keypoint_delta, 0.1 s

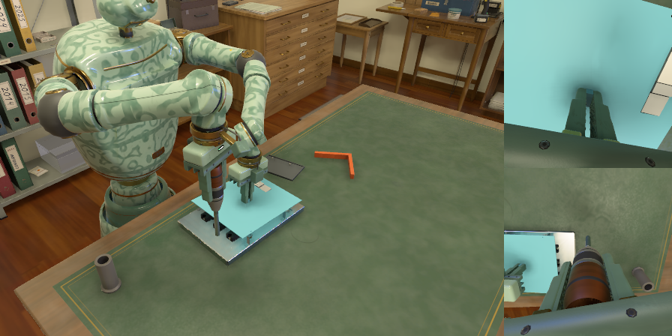R -81 487 632, 0 100 -1, -51 0 -86, 38. L -20 708 878, -6 100 -3, 71 6 70, 7. Base. Camera 775, 0 57 82, 100 1 0

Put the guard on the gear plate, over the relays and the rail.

R500499500494499492505499509 L498502498498499496508500506 B500500500
